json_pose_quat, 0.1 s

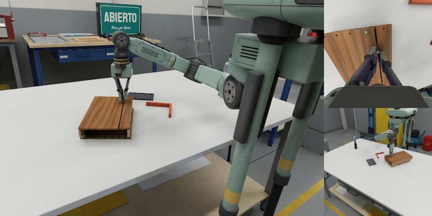R 700 198 93, -2 -2 -100, -59 -80 3, 6. Base. Camera -174 598 460, 75 -53 -40, -56 -83 5
{"arm": {"position": [0.700, 0.198, 0.093], "rotation": [0.015, 0.950, -0.312, -0.005], "gripper": 0.006}, "base": [0.000, 0.000, 0.000]}

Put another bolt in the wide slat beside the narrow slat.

{"arm": {"position": [0.700, 0.198, 0.098], "rotation": [0.015, 0.950, -0.312, -0.006], "gripper": 0.007}}
